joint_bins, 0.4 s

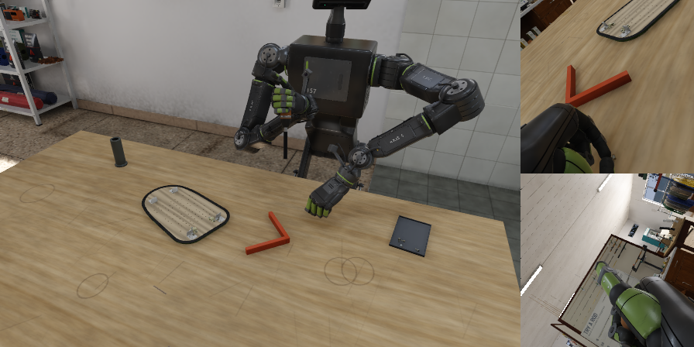R joints 30 9 -60 132 110 77 -33, 427 -21 385, 77 49 41, 47 -87 16, 0, tips 66 95 80, 21 32 67, 6 29 60, -11 27 59, -29 44 73. L joints 98 38 -131 110 45 -23 68, 448 88 18, -9 -12 -99, -79 61 0, 0, tips 18 -40 105, 19 -54 107, 6 -43 67, -10 -41 60, -22 -40 55. Torso joints 365. Base. Camera 1330 255 728, -78 -32 -54, -38 93 0

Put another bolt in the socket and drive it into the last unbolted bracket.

133 113 105 129 119 115 133 0 128 128 128 128 128 128 128 128 128 128 128 128 128 128 128 128 128 128 128 128 128 128 0 128 128 128 128 129 128 128 128 128 128 128 128 128 128 128 128 128 128 128
